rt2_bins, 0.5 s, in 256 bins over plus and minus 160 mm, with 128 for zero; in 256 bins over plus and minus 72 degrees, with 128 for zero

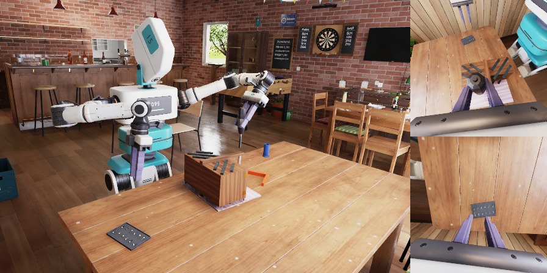R 479 -290 989, 0 -13 -99, 100 -8 1, 36. L 511 246 1122, -8 -57 -82, -99 14 0, 34. Base. Camera 1384 -746 1457, -72 63 -30, 65 76 4

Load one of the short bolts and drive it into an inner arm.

0 121 118 128 128 128 126 184 133 116 128 128 128 125 207 128 128 128
